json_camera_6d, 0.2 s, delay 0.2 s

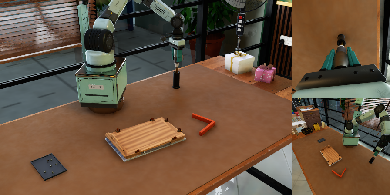R 180 -229 1986, 2 90 45, -48 -38 79, 37. Camera 875, -2 -89 -45
{"arm": {"position": [0.180, -0.229, 1.986], "rotation": [-0.878, 0.229, -0.420, -0.478, -0.382, 0.791], "gripper": 0.037}}

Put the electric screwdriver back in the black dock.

{"arm": {"position": [0.179, -0.226, 1.987], "rotation": [-0.878, 0.229, -0.420, -0.478, -0.383, 0.791], "gripper": 0.000}}
